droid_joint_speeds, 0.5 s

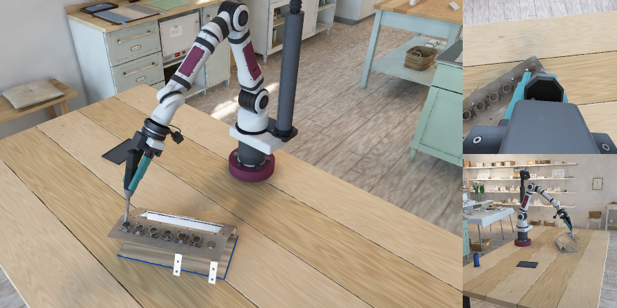R joints -1 14 115 -24 17 26, 486 -10 230, 60 -7 -79, -19 -98 -5, 28. Camera 838 678 850, -59 -55 -59, -68 73 0

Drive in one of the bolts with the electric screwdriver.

[0.01, 0.11, -0.25, 0.18, 0.32, -0.36, 1.00]
